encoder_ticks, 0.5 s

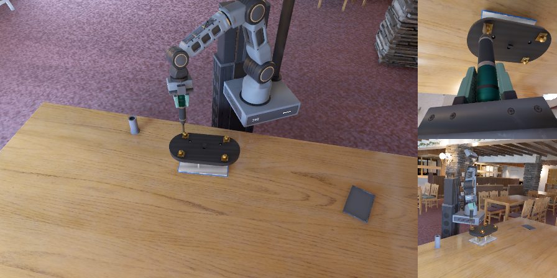R joints 77 11 104 13 62 103, 190 -410 291, 20 -2 -98, 10 100 0, 30. Torso joints 480. Base. Camera 1112 -624 1088, -64 23 -73, 33 94 1
2927,2174,3231,2192,2750,3216,30,480,0,0,2048

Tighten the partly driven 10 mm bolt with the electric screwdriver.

2926,2178,3235,2192,2743,3215,0,480,0,0,2048
